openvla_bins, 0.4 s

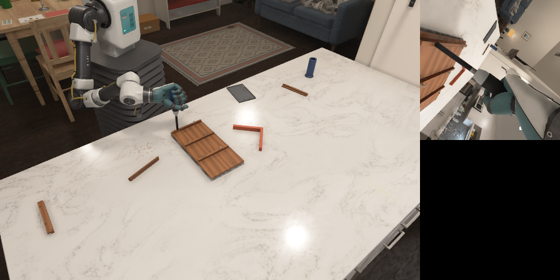R -87 -134 1124, 84 43 -32, 53 -52 68, 0, tips 35 62 104, 19 35 71, 5 35 71, -9 31 66, -23 35 55. Base. Camera 832, -1 -74 -67

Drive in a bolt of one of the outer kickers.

128 128 127 128 128 128 0 128 128 128 128 128 128 128 128 128 128 128 128 128 128 128 128 128 128
